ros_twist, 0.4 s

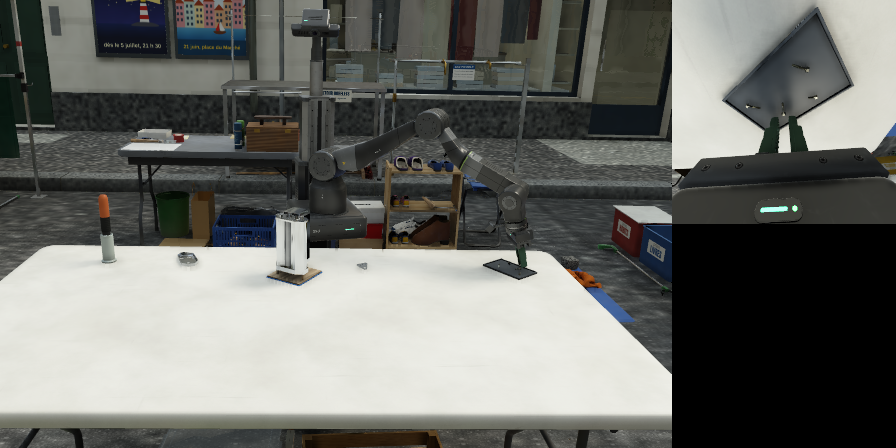R 585 534 791, 5 25 -97, -98 21 0, 13. Base. Camera 2240 -551 1518, -92 25 -31, 25 97 2

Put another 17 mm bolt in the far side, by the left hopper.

twist: {linear: {x: 0.002, y: 0.001, z: -0.024}, angular: {x: 0.00, y: 0.00, z: 0.00}}
gripper: {position: 0.013}
cmd_vel: {linear: {x: 0.000, y: 0.000}, angular: {z: 0.000}}
